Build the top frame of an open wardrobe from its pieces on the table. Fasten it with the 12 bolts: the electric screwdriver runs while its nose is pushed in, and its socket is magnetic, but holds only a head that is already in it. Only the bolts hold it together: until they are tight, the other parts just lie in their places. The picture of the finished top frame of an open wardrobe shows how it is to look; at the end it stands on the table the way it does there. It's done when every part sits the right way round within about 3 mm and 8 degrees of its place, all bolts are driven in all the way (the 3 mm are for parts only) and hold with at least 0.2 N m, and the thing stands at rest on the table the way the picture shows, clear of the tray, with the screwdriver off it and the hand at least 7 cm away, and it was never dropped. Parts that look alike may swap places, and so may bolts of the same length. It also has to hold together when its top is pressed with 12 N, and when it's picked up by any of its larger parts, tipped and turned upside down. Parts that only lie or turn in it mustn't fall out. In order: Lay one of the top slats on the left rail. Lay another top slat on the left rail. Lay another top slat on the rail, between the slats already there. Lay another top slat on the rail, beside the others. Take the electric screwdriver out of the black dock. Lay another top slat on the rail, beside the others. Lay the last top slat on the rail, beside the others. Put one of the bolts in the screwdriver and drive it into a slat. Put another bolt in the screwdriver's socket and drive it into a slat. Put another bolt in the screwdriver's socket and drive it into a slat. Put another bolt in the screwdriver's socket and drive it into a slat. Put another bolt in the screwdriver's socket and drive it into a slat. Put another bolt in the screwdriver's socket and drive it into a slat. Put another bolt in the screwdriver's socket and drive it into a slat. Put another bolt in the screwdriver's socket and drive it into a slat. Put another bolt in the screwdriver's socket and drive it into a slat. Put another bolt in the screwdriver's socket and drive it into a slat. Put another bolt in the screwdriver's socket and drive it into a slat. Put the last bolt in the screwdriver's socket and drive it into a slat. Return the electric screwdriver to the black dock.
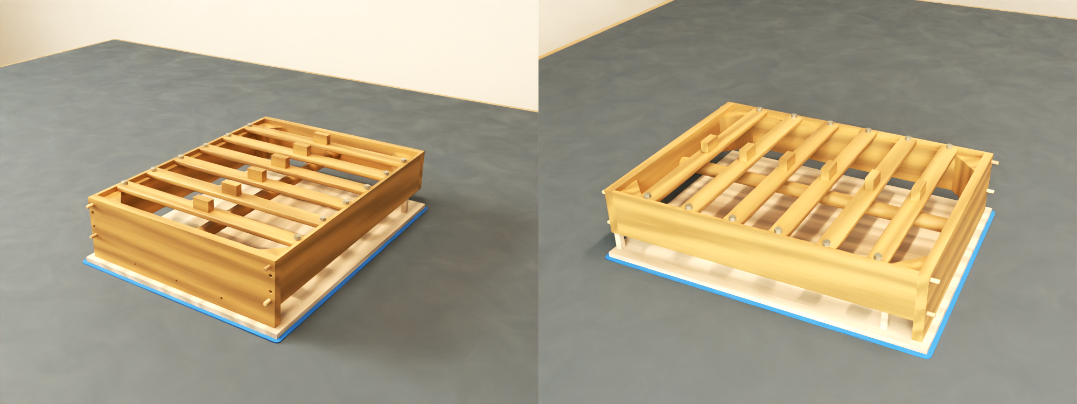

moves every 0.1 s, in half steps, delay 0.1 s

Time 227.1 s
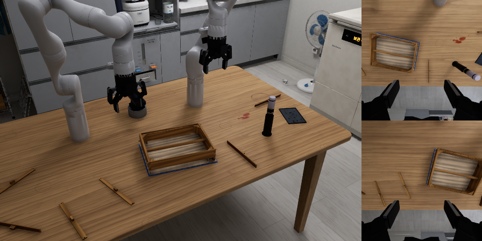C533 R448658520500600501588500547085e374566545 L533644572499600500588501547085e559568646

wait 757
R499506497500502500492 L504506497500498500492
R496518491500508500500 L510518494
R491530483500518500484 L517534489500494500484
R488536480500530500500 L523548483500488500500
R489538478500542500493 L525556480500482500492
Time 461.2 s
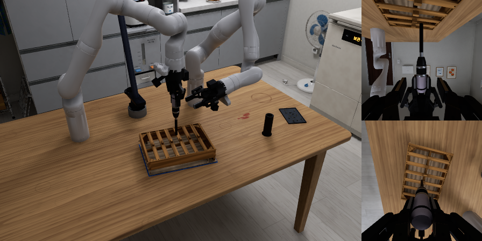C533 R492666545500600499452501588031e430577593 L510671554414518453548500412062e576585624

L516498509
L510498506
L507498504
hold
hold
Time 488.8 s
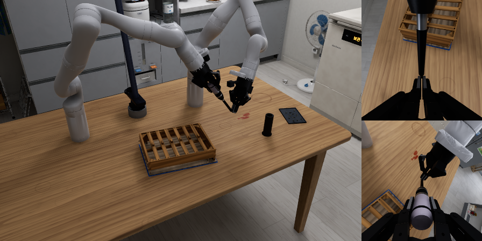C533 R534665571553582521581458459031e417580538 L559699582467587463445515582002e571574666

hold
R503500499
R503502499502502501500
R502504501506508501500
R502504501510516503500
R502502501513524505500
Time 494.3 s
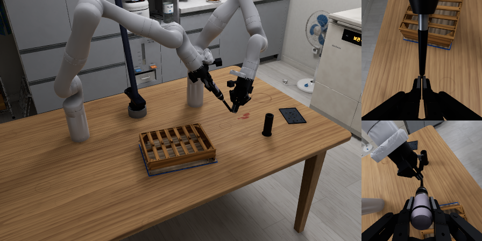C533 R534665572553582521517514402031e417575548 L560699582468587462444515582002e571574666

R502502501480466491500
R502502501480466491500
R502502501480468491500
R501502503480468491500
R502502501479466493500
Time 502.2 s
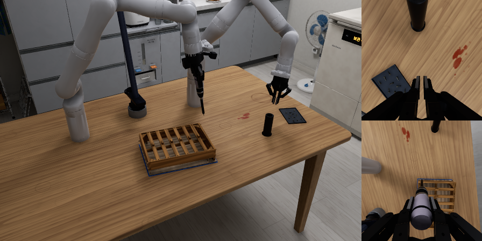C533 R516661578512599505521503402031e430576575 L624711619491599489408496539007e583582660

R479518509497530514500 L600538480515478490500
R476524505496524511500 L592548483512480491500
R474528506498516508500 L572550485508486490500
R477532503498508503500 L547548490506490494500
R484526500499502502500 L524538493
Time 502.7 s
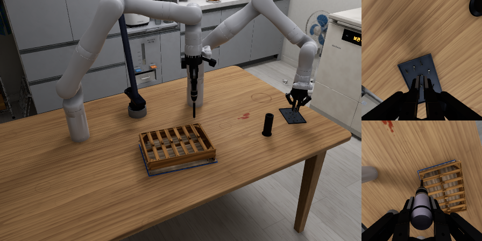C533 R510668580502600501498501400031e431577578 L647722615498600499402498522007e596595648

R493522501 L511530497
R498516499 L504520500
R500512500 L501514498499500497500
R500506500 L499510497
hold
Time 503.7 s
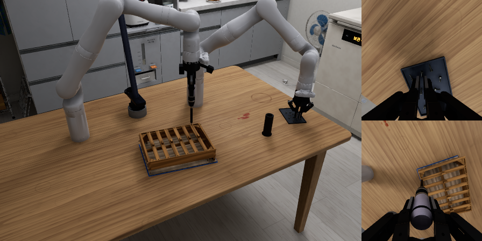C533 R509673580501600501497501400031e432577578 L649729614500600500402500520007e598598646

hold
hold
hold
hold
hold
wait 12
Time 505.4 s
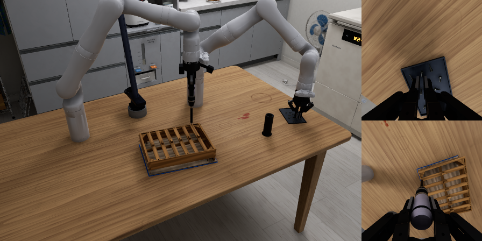C533 R509673580501600501497501400031e432577578 L649729614500600500402500520007e598598646

hold
hold
hold
hold
hold
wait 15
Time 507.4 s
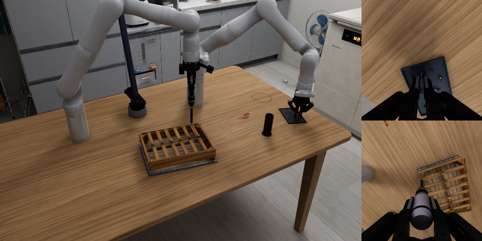C533 R509673580501600501497501400031e432577578 L649729614500600500402500520007e598598646

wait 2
R500500500 L500504500
L500510500
R500502500 L499514502
R500502500 L499512502
R500502500 L500508500
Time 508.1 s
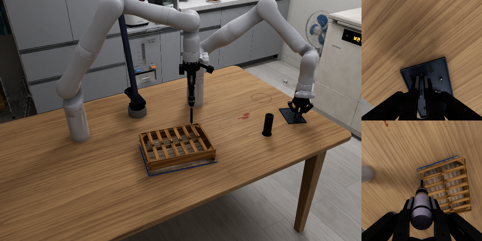C533 R509673580501600501497501400031e432577578 L649731614500600500402500520007e599599646

R500502500 L500504500
R500502500
hold
hold
hold
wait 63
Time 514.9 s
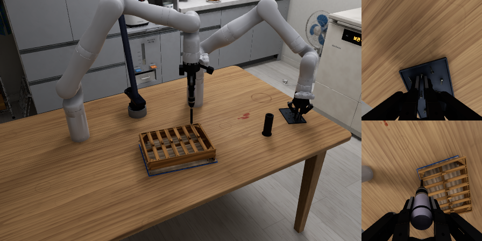C533 R509674580501600501497501400031e432577578 L649731614500600500402500520007e599599646

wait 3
R500500500 L500502500500500500495
R500502500
R500504500 L500502500500500500493
R500504500
R500504500
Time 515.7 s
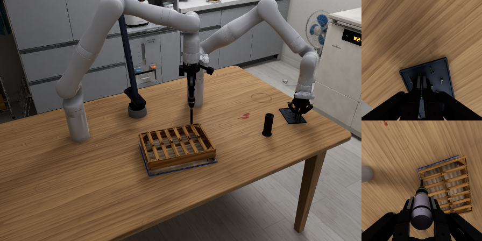C533 R509675580501600501497501400031e432578578 L649731614500600500402500520002e599599646

hold
R500502500
hold
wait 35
R498504499 L500492500
R498508499 L500476500
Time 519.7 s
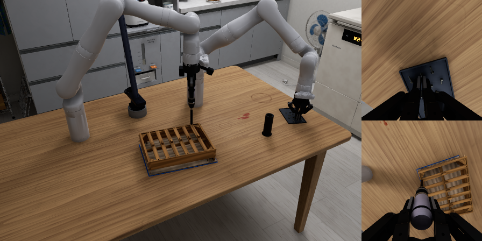C533 R509675580501600501497501400031e432577578 L649731614500600500402500520002e599599646

R496512500 L496452500
R496516500 L486438501499502502500
L469438503500504504500
R498512499 L456442505500506504500
L442452506497508505500
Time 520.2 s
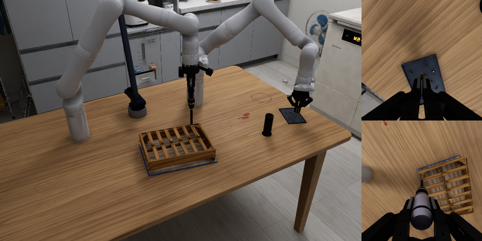C533 R509676580502600501497501400031e431577578 L645718615499600499403499522002e591590649

R497514501 L436462508495510509500
L431472509496514511500
L428476506495518513500
L427480508492520514500
L425484507490522517500
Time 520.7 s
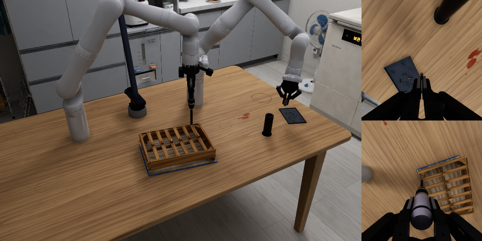C533 R509676580502600501497501400031e432577578 L627709617490599496407492535002e582581657

L424486506489524519500
L423486503487526520500
L424486501485528519500
R497514501 L424486497484528521500e503504543
L423486489482528520500
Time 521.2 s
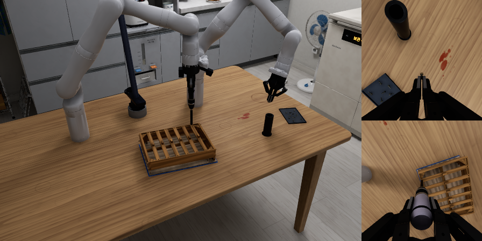C533 R509676580502600501497501400031e431577578 L607705618473596489419484557002e580580666

L424484485479528521500
L428484478479528521500
L430484473478528520500
L434486463479526518500
L439486457480524516500
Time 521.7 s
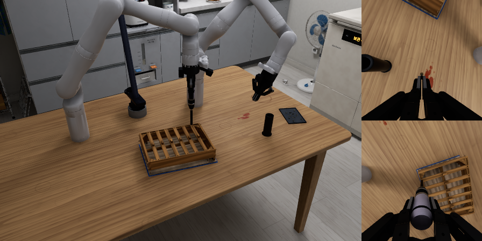C533 R509677580502600500497501400031e431577578 L587701612454587482440485578002e583583673

L445486447481522514500
L451488441481518514500
L457490437482516513500
R498512499 L460490436483514509500
L458494435484510507500
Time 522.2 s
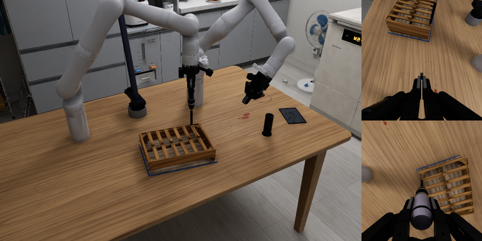C533 R509677580502600500497500400031e431577578 L574697597440577477457493590002e591589670

L456498439488508505500
R497514501 L457504449490506506500
L463508459494506503500
L474510472496502503500
L480510482497500501500
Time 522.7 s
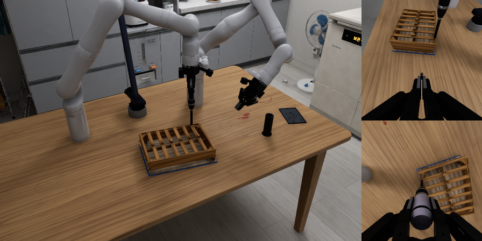C533 R509677580502600500497501400031e432577578 L563698583435572475463499593002e595594663

L487508490
L490508494
L495506497
L500504500500500500500
hold
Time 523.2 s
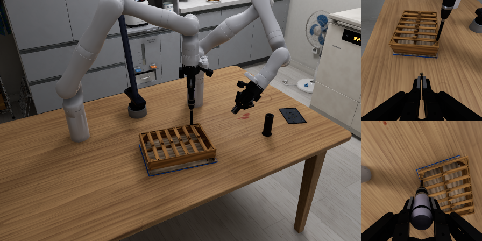C533 R509677580502600500497501400031e432577578 L560700581435572474463500593002e596594662

hold
L500500500
R497512501
hold
hold
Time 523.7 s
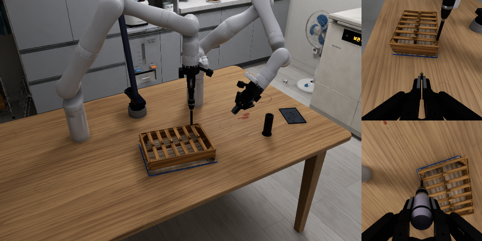C533 R509677580502600500498500400031e432577578 L560700581435571474463500593002e596594662

R497512501
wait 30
R497506501
R497492501
R500474500
R508458498502500501500
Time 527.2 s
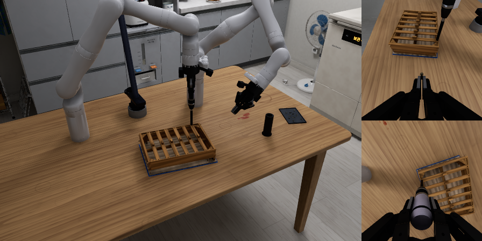C533 R509676580502600500497500400031e431577578 L560700581435572474463500593002e596594662

R518438496502500497500
R524444490503500490500
R523456488507500483500
R520458481509500475500
R513466480511498472500
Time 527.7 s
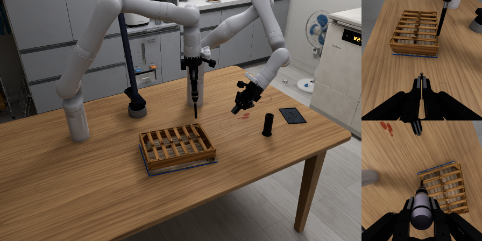C533 R513664578510599504497504400031e426574575 L560700581435572474463500593002e596594662

R512474479513498468500
R513478477516500468500
R512482479516500468500
R516486479513500468500
R521488482512500470500
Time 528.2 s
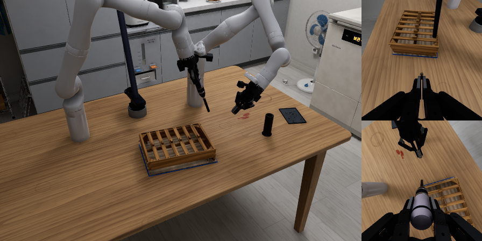C533 R517659572537591516501517401031e411567568 L560700581435571474463500593002e596594662

R528488483510500474500
R536486488508500482500
R539488492505500487500
R539494496
R530500500
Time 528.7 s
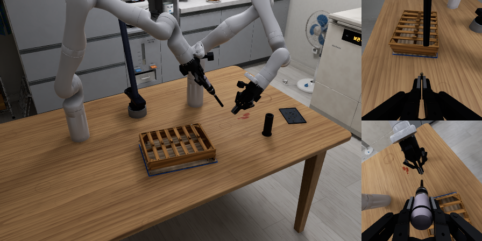C533 R525656569553582522504523403031e410568564 L560700581435572474463500593002e596594662

R519502504
R508504502
hold
hold
hold
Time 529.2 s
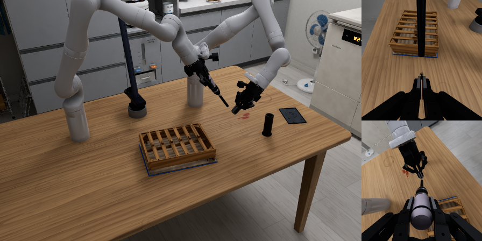C533 R529657569553582522504523403031e413569563 L560700581435572474463500593002e596594662

R500498500
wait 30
R502502501
R508510502
R513520505
R517526507
R516524509501500498500
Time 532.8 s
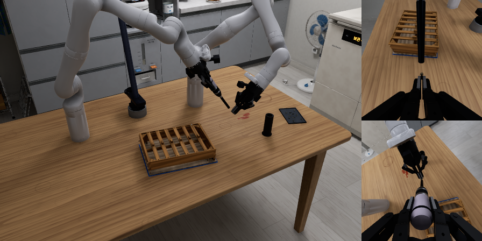C533 R532661570553582522504523403031e416570563 L560700581435572474463500593002e596594662

R512516507
R507510504
R504506500 L500498500
R504504500
R503504502
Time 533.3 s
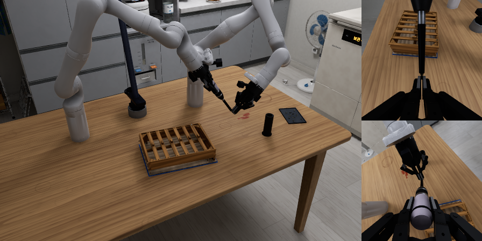C533 R534664571553582522504523403031e418572562 L560700581435572474463500593002e596594662

R502504501502504501500
R502502501506510501500
R500502500511516504500
R502502501515524506500
R501502503518530508500
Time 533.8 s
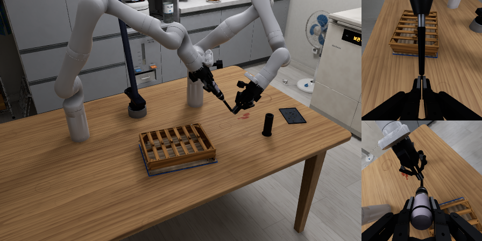C533 R534665571554582522492531405031e419572563 L560700581435572474463500593002e596594662

R499502502520534509500
R499502502521534507500
R501502503518532508500
R502502501520532509500
R502502501520532509500
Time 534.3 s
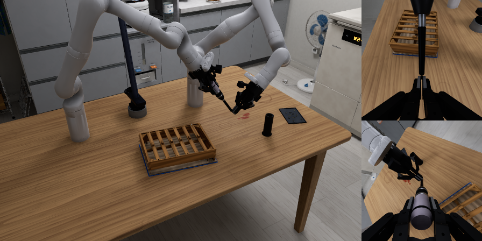C533 R534665572553582521462545419031e419571567 L560700581435572474463500593002e596594662

R500504500521532507500
R501502503518532508500
R501502503518532508500
R502502501520532509500e507502520
R502504501521532507500
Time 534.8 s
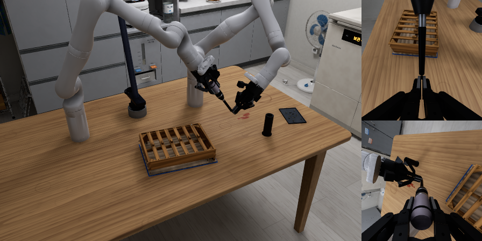C533 R534665572554582520438555444031e420571570 L560700581435572474463500593002e596594662

R502504501520532509500
R501500503518532508500
R502500501520532509500
R502502501517526507500
R502502501
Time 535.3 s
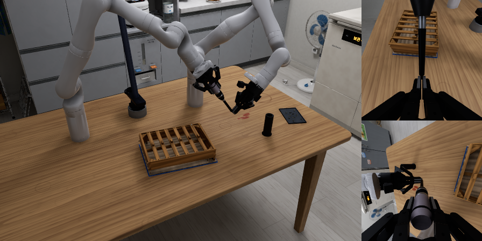C533 R534665572554582520422557474031e421571573 L560700581435572474463500593002e596594662

R502502501502504501500
hold
hold
hold
hold
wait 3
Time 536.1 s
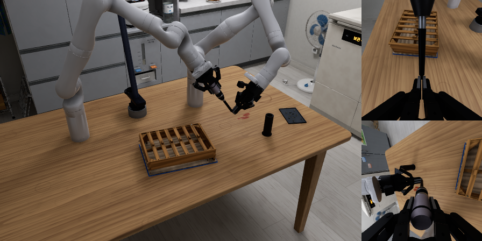C533 R534665572554582520421557476031e421571573 L560700581435572474463500593002e596594662

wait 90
L500500500500500500514
L500500500500500500508
hold
L502500501
hold
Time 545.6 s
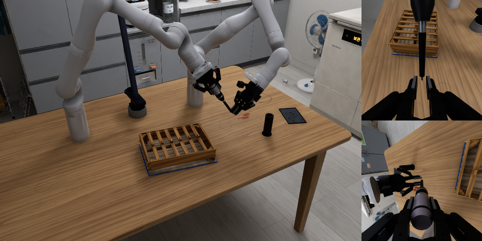C533 R535666572553582520421557476031e421571573 L560700581435572474463500593014e596594662

hold
R498494499 L503498502
R491486495 L513490505
R483478486500498500500 L530486512
R472480468497496501500 L554490526505496498500
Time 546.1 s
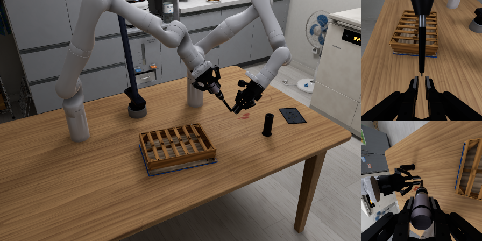C533 R533663571553582520421557475031e419570573 L563698583435572474463500593014e595594664

R469486457492490502500 L575500537511490497500
R475490454486482504500 L589510542520482493500
R482492454479474509500 L591520546528474490500
R489494455474464513500 L592524544536466485500
R495492456472458514500 L592528544538462482500
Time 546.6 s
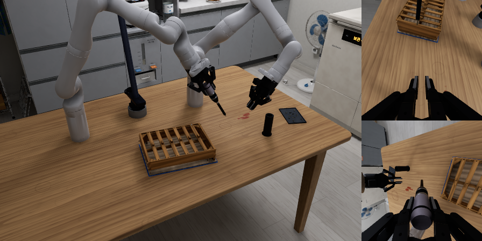C533 R527661559544588517425547452031e419571569 L586701594446581478445485582014e593591664

R497494457471454516500 L589526542536460481500
R498496458472452517500 L591530546534456480495
R499500456474450518500 L590528543531454478500
R501502457477450517500 L590528543529454477500
R500506459479448518500 L592528544527454476500
